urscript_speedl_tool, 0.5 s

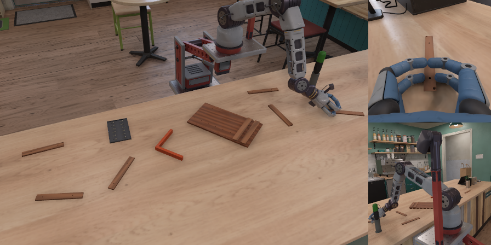R 752 909 1137, 86 50 -13, -15 0 -99, 0, tips 18 -11 126, 18 4 124, -18 18 129, -18 -18 129. Base. Camera 928, 0 66 75, 100 0 0

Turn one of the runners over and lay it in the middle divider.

speedl(in_tool([0.050, 0.000, -0.027, 0.00, -0.16, 0.00]), a=5)
rq_move(255)
set_thumb([0.000, 0.000, 0.000])
set_index([0.000, 0.000, 0.000])
set_middle([0.000, 0.000, 0.000])
set_ring([0.000, 0.000, 0.000])
set_base([0.000, 0.000, 0.000])
